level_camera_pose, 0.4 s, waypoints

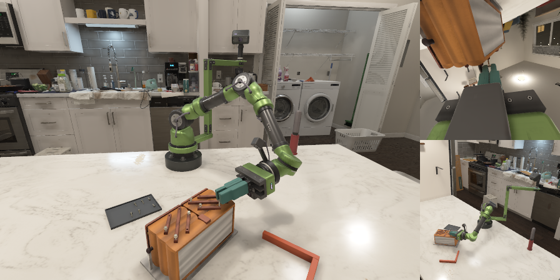R 30 279 408, -86 15 -49, 49 -5 -87, 6. Camera 417, 0 33 94, 100 0 0
R508570352414515451549495413006

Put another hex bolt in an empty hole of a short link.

R508570351414515451548495413000
